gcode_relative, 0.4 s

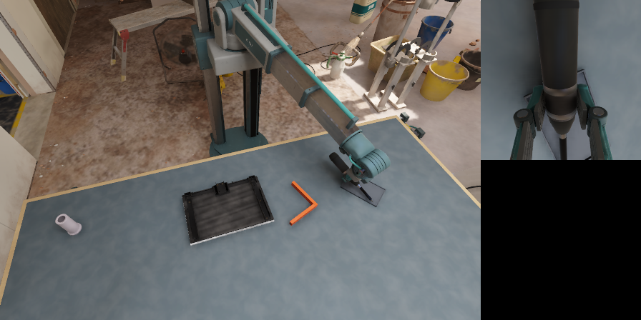R 730 268 51, -39 18 -90, -27 92 30, 34. Base. Camera 1177 -277 909, -59 14 -79, 27 96 -3

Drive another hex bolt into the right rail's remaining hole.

G91 G1 X-1.3 Y-0.6 Z3.3 A-4.0 B-0.8 C1.2 S0.0
